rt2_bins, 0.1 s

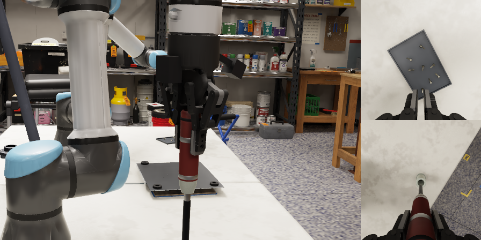R 342 -736 330, 0 0 -100, 48 -88 0, 32. L 511 562 117, 0 0 -100, 6 100 0, 8. Camera 232 -1391 485, 14 97 -19, 99 -13 4

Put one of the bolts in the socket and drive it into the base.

0 128 128 128 128 128 128 189 128 127 127 128 128 146 228
